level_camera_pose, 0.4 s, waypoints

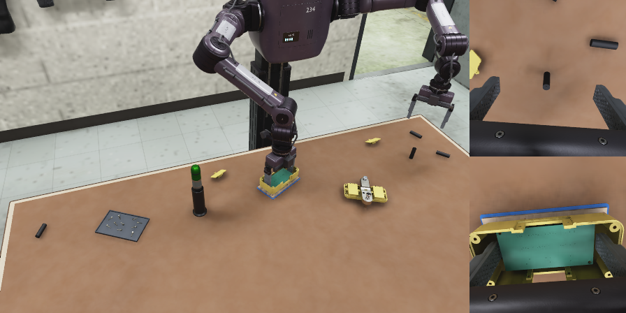R 153 946 990, 1 100 0, 73 -1 69, 110. L 716 831 1176, -8 99 -11, 84 1 -54, 110. Base. Camera 1736, -1 65 76, 100 1 0
R538737498501600500573499569110 L679708544492599489584501446110 B500500500

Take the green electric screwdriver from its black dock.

R539732497 L678701544
